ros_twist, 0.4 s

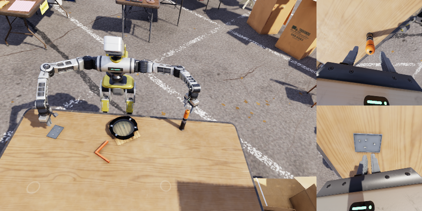R 477 -452 108, 0 0 -100, 100 -4 0, 11. L 411 569 273, 0 0 -100, -87 -50 0, 62. Base. Camera 1431 153 1396, -67 12 -73, 5 99 12

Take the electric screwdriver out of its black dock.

right_twist: {linear: {x: 0.000, y: 0.000, z: 0.000}, angular: {x: 0.00, y: 0.00, z: 0.00}}
right_gripper: {position: 0.011}
left_twist: {linear: {x: -0.007, y: 0.005, z: -0.017}, angular: {x: 0.00, y: 0.00, z: 0.00}}
left_gripper: {position: 0.065}
cmd_vel: {linear: {x: 0.000, y: 0.000}, angular: {z: 0.000}}
